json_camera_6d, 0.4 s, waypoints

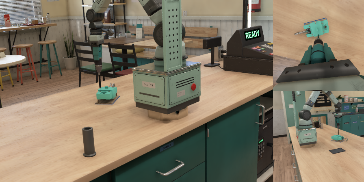R -209 -183 1929, 4 97 26, -24 26 -94, 37. Camera 552, -5 -97 -26
{"arm": {"position": [-0.209, -0.183, 1.929], "rotation": [0.970, 0.027, -0.242, -0.240, 0.260, -0.935], "gripper": 0.037}}

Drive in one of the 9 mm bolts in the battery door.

{"arm": {"position": [-0.210, -0.181, 1.931], "rotation": [0.970, 0.023, -0.243, -0.240, 0.269, -0.933], "gripper": 0.027}}
